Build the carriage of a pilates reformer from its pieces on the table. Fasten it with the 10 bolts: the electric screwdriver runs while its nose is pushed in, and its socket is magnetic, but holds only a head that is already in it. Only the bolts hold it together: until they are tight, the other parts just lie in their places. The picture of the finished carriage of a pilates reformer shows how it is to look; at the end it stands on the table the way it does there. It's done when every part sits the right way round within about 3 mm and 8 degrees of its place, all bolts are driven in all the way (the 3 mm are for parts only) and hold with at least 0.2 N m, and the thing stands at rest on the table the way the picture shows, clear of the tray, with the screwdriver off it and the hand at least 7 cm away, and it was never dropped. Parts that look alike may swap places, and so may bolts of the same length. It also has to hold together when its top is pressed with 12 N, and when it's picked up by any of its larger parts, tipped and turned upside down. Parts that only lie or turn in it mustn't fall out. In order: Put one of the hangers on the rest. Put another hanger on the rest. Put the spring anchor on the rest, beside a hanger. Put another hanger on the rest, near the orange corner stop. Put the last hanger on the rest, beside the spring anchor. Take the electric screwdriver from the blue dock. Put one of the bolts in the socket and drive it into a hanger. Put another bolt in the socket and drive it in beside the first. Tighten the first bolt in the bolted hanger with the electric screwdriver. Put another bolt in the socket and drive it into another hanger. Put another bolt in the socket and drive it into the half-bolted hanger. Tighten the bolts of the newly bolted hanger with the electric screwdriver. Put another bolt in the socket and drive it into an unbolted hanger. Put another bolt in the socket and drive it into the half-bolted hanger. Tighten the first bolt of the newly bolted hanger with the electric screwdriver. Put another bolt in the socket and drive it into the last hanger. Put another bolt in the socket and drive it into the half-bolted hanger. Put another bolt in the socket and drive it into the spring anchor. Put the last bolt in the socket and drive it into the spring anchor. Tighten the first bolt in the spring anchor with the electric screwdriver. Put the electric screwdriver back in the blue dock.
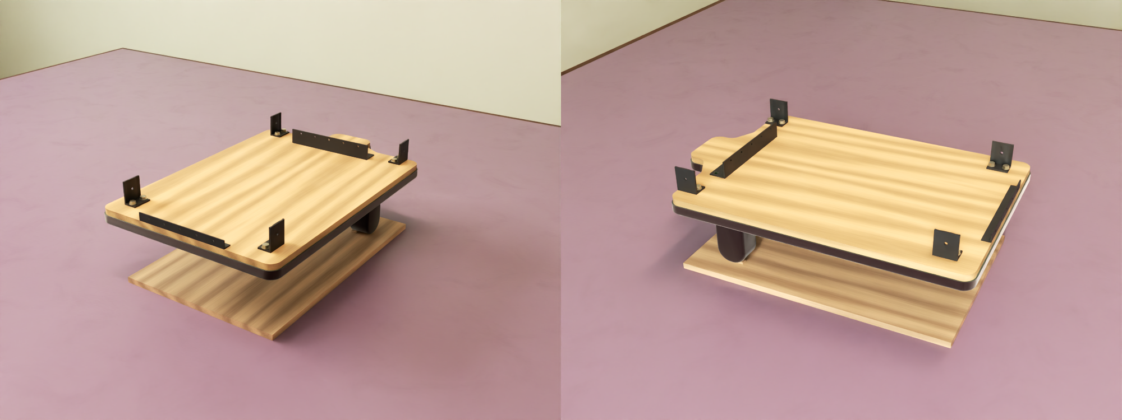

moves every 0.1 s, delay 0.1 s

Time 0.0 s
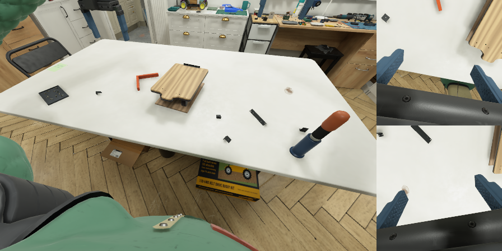C550 R571524384500600500403500525110e656523308 L430541392500600501597500475110e334540331

R501499498 L501498499
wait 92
R501496499 L501496498
R501489499e497493504 L501489498e502493503
R500482499e497485504 L500482499e502484503
R500475498e498478503 L500475498e502477503
R501472498e498476503 L501471498e502474503
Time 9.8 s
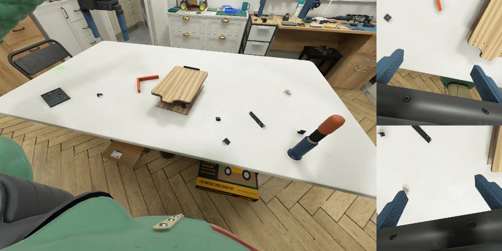C550 R571523384500600500403500525110e656523308 L430541392500600501597500475110e334540331

R501468498e498472504 L501468499e503470504
R501466499e498470504 L501466499e503468504
R501466499e498469505 L501465499e503468504
R501468499e499472505 L501467498e502471505
R501472498e499475506 L501472498e502475505
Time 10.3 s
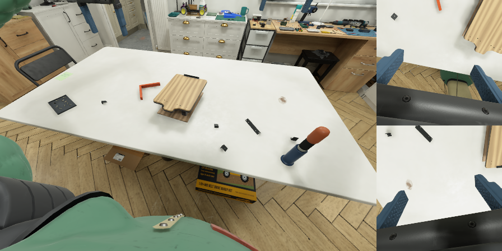C550 R571519384500600500403500525110e655520308 L430536392500600501597500475110e334537331

R500478498e500481506 L501478499e502480505
R500485499e500488507 L501484499
R501492499
hold
hold
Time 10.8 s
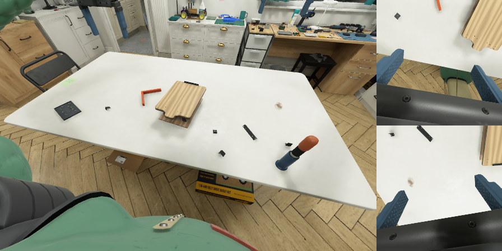C550 R571521384500600500403500525110e655520308 L430539392500600501597500475110e334536330

hold
hold
hold
hold
hold
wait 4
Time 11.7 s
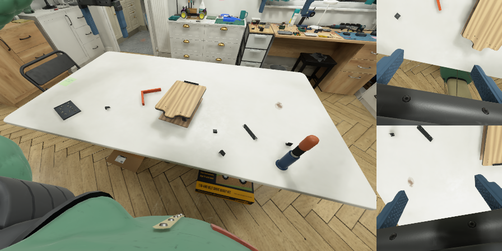C550 R571521384500600500403500525110e655520308 L430538392500600501597500475110e334536330

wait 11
R501499498500501500476
R504503495500503500500e502500497
R508509491500506500460e508496490
R514517486501511500460e516491479
R518524482501516500460e521485469 L501497498
R522532477500520501460e524487464
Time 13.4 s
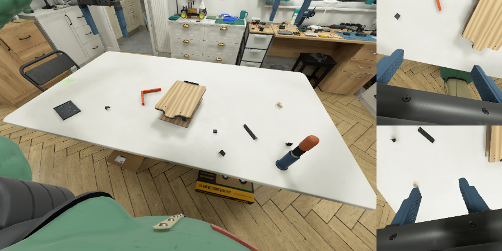C550 R575527380501600500407500537052e660517302 L430538392500600501597500475110e334536330

R525537474500522501473e525500465
R527538473500523500500
R527539474500524500500
R526536476500524501500
R527537475500524500500e520519470
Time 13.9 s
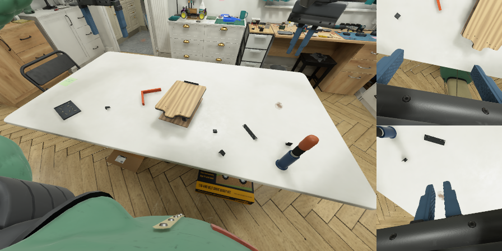C550 R588547368500600500430500572015e674518282 L429538392500600501597500475110e334536331

R526535474500523500500
R525535473500523500500
R525537473500524500500
R526537473500523500500e515518467
R525535475500522500500
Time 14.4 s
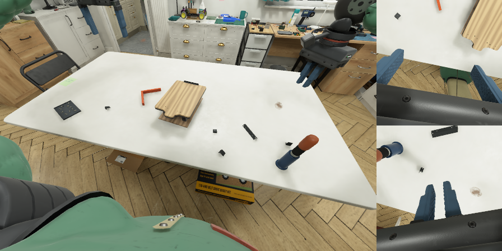C550 R600565356501600500464500593015e684529263 L429538392500600501597500475110e333536331

R525535476500522500500
R522531478500520501500
R521529480500519500500
R518525482500517500500
R517523483500515500500
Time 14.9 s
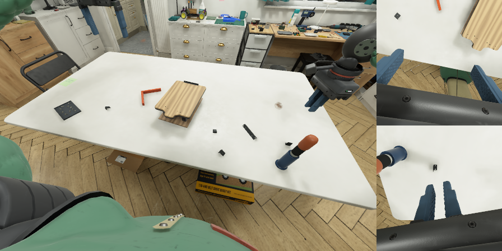C549 R613585343500600500505500600015e690537245 L429538392500600501597500475110e333536331

R514518486500512500500e503506484
R510515489500510500500
R507510492500507500500
R505506495500504500500
R502501497
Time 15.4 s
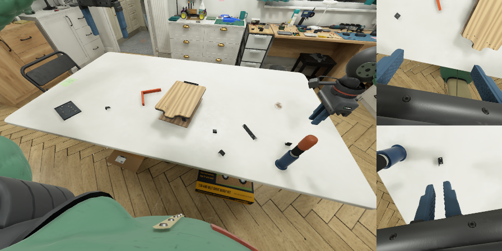C549 R619595337500600500524500597015e692542235 L429538392500600501597500475110e333536331

hold
hold
hold
hold
R500499499
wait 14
R499499500500502500500
R498500500500503500500
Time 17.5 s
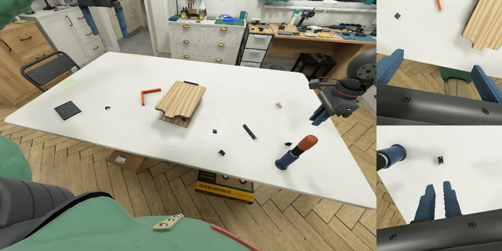C549 R619595337500600500525500597015e692542234 L429538392500600501597500475110e333536331

R498505500500503500500
R498512500500503500500
R499520500
R500526499
R500529498
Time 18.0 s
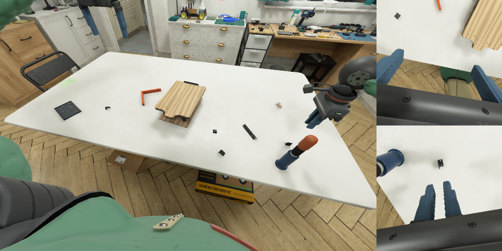C549 R618602338500600499530501596015e692543235 L429538392500600501597500475110e333536331

R500530499e499506506
R500530499
R501529500
R501529499
R501529499
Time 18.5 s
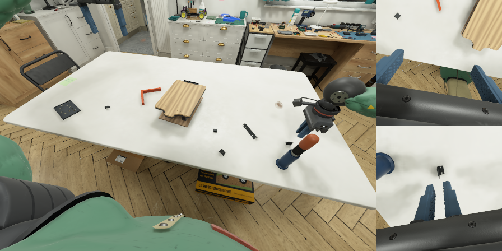C549 R618616338500600499530501596015e692546236 L429537392500600501597500475110e334536331

R500527499
R499523499
R499518499
R499512499
R499506500
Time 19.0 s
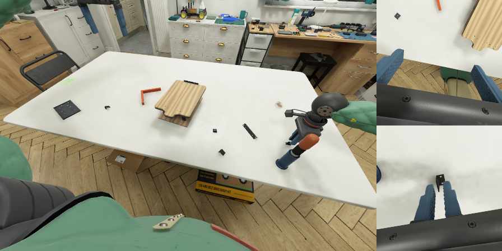C549 R619630338500600499530501596015e692551237 L429537392500600501597500475110e334536331

R500502500
R500500499e499497506
hold
hold
hold
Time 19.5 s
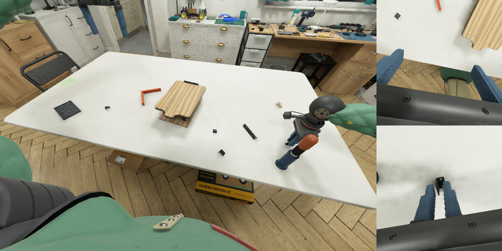C549 R618633338500600499529501596015e692551238 L429538392500600501597500475110e333536331

hold
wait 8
R500499499500501500485
hold
hold
hold
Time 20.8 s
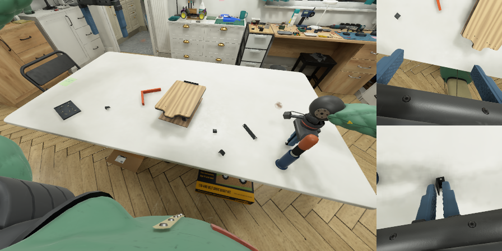C549 R618632338500600499530501595002e692551238 L429537392500600501597500475110e333536331

L501499498500500500483
L504502497
R500498499 L509507495500499500460
R500494499 L516514492500499500460
R499488499 L523519489500499500460
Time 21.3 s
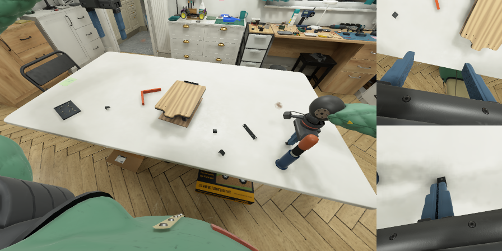C549 R618632338500600499530501595001e692551238 L432540391500600500597500476067e334537332

R499480499 L531524487501498500477
R500472499 L536528485500497500496
R500462499 L539531484500498500500e516505519
R499454500e500487501 L538531484500498500500
R499447499 L538531484500498499500
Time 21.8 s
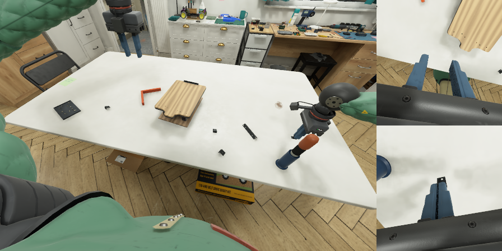C549 R618617338500600499530501595001e692548236 L450554384499600501598501480035e339538338

R498445499500499500500 L536530485500498499500
R495451502500498500500 L537532485500497500500
R491457508500496500500 L538531486
R483470515500493500500e494487531 L537532486500498499500
R474481521500489500500 L536532486500497499500
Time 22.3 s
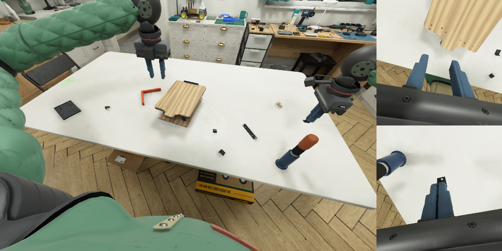C549 R616594339500600500527500596001e691541238 L468570378499600501599501483035e349543349

R466493527500486499500 L534531485
R461501532500484499500 L535531484500498500500
R458502534500483500500e481495560 L535528484500498499500
R458502533500482500500 L534527484500498499500
R458502533501482500500 L530525484501498500500
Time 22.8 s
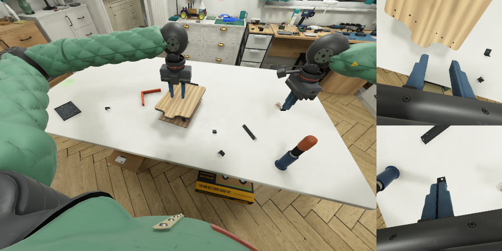C550 R597593356500600499498501600001e685538262 L489591369499600501599501488035e363551360

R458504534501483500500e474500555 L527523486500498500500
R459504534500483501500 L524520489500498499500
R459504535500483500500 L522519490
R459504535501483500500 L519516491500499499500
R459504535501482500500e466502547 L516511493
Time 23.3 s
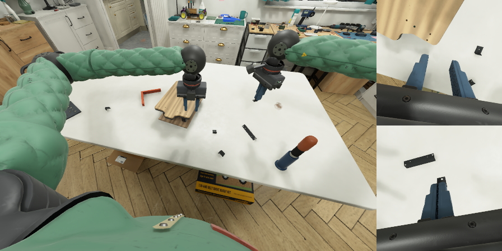C550 R575596375501600499467501594001e672537290 L503603362499600501600501491035e377557368

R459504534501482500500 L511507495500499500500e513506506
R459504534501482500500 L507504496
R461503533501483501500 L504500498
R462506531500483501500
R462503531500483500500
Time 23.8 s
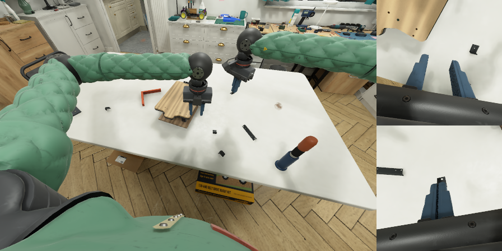C550 R554599394500600500438500578001e654537312 L508607360500600501600501492035e383560370

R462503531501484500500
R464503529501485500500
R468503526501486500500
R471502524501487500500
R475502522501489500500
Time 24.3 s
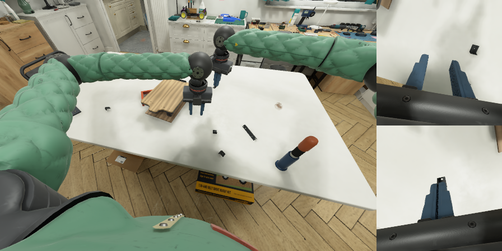C550 R535601409500600499418501557001e634540329 L508606360500600501600500492035e384560370

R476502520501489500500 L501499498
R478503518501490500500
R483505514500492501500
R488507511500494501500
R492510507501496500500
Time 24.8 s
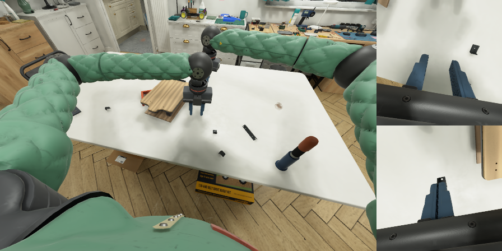C550 R523604420500600499409500542001e621542337 L508607360500600501600500492035e384560370

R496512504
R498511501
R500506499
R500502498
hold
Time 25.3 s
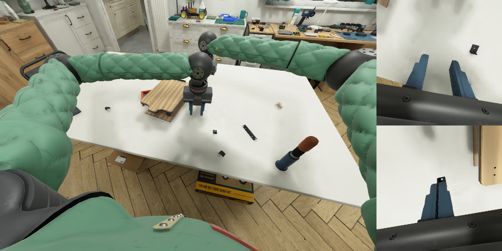C550 R521610422500600500408500540001e617545339 L508607360500600501600500492035e384560370

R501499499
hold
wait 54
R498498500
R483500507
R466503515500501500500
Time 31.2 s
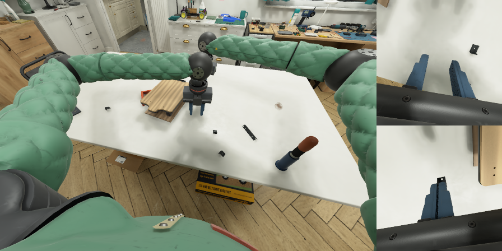C550 R520610422500600500408500540001e617545339 L508607360500600501600500492035e384560370

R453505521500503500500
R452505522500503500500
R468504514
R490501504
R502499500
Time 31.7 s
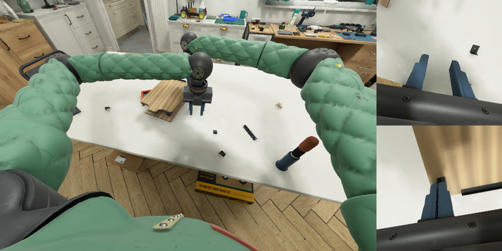C550 R501613432500600499410501543001e596548347 L509607360500600501600500492035e385560370

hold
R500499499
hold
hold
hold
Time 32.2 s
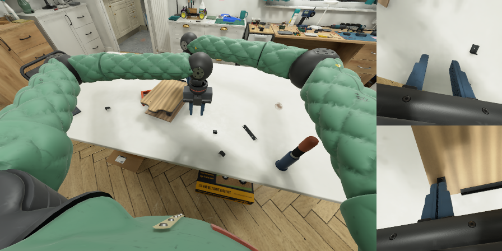C550 R501613432500600500410500543001e595548348 L508607360500600501600500492035e384560370

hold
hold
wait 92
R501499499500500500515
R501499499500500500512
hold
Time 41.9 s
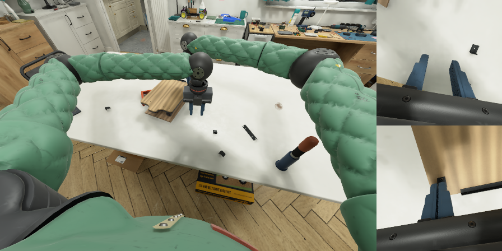C550 R501613432500600500409500543001e595548348 L508607360500600501600500492035e384560370

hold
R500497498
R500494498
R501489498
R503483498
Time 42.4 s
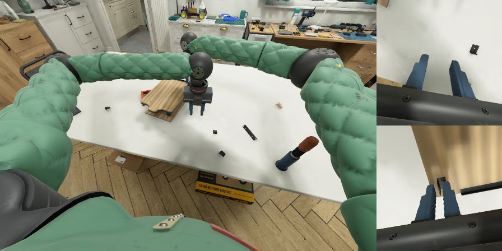C550 R501613432500600500409500543013e595548347 L508607360500600501600500492035e384560370

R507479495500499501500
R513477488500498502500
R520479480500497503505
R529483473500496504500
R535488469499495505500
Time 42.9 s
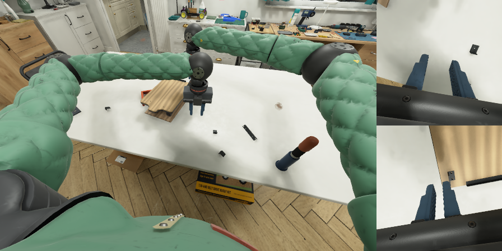C550 R505604429498600500409499541013e604543345 L508607360500600501600500492035e385560370

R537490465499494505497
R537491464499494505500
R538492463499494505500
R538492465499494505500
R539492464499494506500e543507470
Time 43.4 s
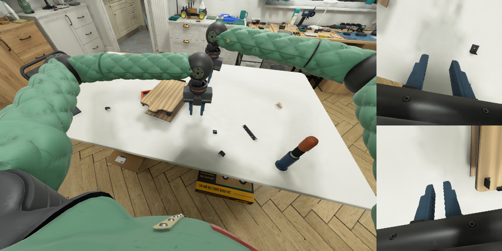C550 R525598410489599499405490530015e630545332 L508607360500600501600500492035e384560370

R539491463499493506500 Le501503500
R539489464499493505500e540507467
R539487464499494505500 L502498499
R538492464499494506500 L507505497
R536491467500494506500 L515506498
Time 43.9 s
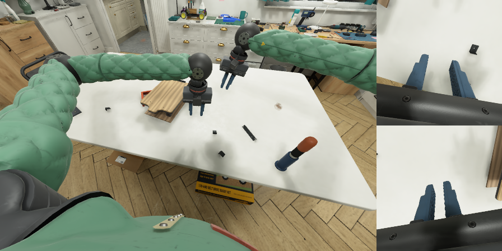C550 R543594393480598497404481520015e654547313 L508607360500600501600500492035e384560370

R538492466500494505500 L524512498
R537492465500494505500e531505459 L532517497
R538490464500494506500 L537520495
R537490464500494506500 L537520494
R538492464500494505500 L532519494
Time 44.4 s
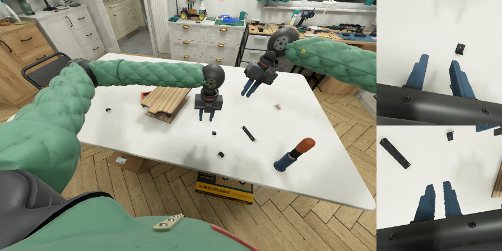C550 R564592373469595495405470509015e672552289 L521617359499600501600501492035e397567375

R537490465501494505500 L525512497501500499500
R535489466501495505500 L515507498
R532490467501495505500 L506502498
R531492469500495505500 L501500499
R532492470500495505500
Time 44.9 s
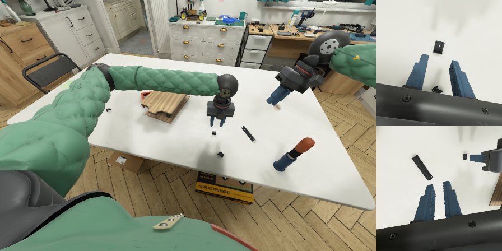C550 R582588356461592494408461500015e685554262 L533624358500600501600500492035e409572378

R531493472501495504500
R528493474501496504500
R524493476501496504500
R522493478501496503500
R519493480501497503500
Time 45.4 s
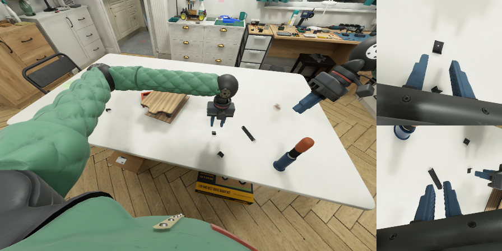C550 R600584340453588492412453490015e691554238 L533624358500600501600500492035e409572378

R519494481500497503500
R516495484500497502500
R513496487500498502500
R508497490
R505498494500499501500
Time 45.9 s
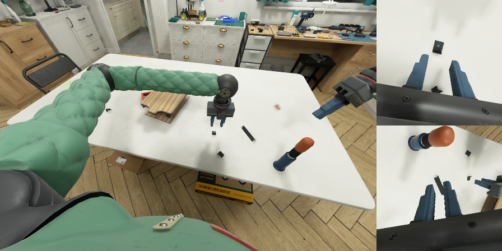C549 R610582331449586491416449485015e692553224 L533624358500600501600500492035e409572378

R502498497
hold
hold
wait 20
L499499499
L499502498
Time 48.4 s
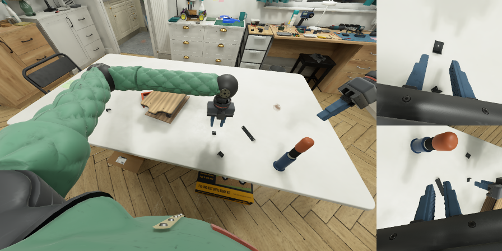C549 R611582330449585490416448484015e692552222 L533624358500600501600500492035e409572378

L498506497
L497512496
L497519495500501500500
L498523494
L498523494500501500500
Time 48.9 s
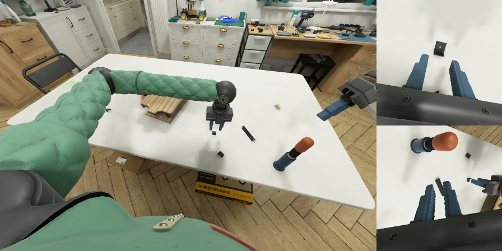C549 R611582330449585490416448484015e692552222 L532631357500600501600500491035e408575378

L498520496
L498515498
L499509499
L499505499
hold
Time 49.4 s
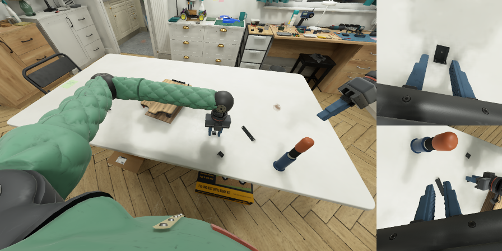C549 R611582330449585490416448484015e692552222 L532640355500600501600500491035e408581376

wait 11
L499499499500500499464
hold
L499499500500500500500
hold
hold
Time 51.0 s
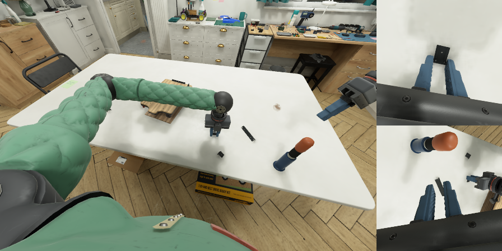C549 R611582330449585490416448484015e692552222 L532640355500600501600500491020e408581376

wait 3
R497498500 L499497499
R491499502 L499494499
R484499505 L498489500500501499500e501493502
R474499508 L497482501501503498500
R464499512 L495477502501506495500
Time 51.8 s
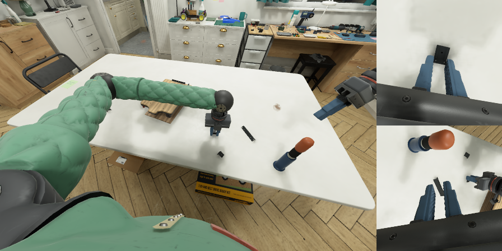C549 R609582331449585490416448484015e692553225 L532639355500600501600500490019e407580376

R456499516e495506544 L491476503503511491500
R451499519 L487476505504515488500e466492491
R449499519e490507552 L482477507506520485500
R450499518501500500500 L480476509508522483500
R451500517 L479479508511523482500e444497475
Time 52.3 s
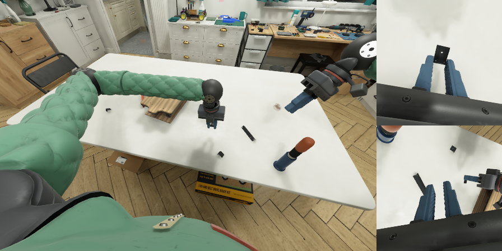C550 R588582339449585490416448484015e689554247 L528627357515599504595487471019e392574373

R452497518 L480476509512523482500
R451499518 L480479508514523483500
R450501519 L479479508515522483500
R451500519 L479478508516520483500
R451500519e473503550 L479479507517519484500
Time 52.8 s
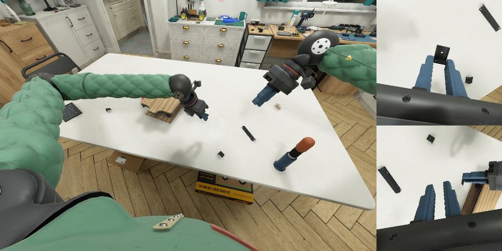C550 R563582349449586490416448484015e681558274 L518615362548587511566472430019e363571357

R452500518 L480479507518517485500
R452500518 L481480507519516485500
R456501518e470503543 L483484505517514487500
R459499518 L485484505515511489500
R463499516 L489486504513508491500
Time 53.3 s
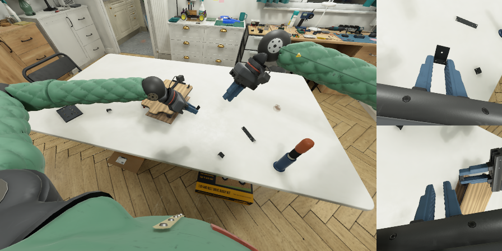C550 R535585361449586490416448484015e667560298 L507606367576563515530487405019e341569338

R466500512 L492489503510506493500
R470499510 L495492501507504496500
R472500509e477500524 L497495500504502498500
R475504507 L500497499502501499500
R479509504
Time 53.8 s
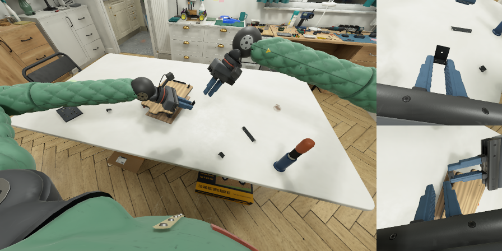C550 R517585368449586490416448484015e654559313 L503601368584552516519500402019e334566330

R484512501
R488512499
R492509498
R496506498
hold
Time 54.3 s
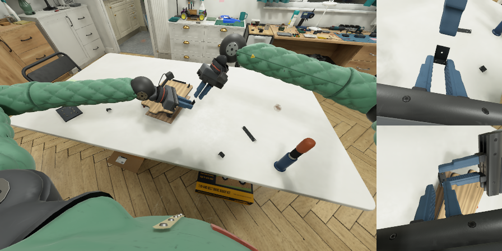C550 R509591370449586490416448484015e648562319 L503600368584551516519501402019e334566330

R500499499
hold
hold
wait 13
R499501498
R497504497
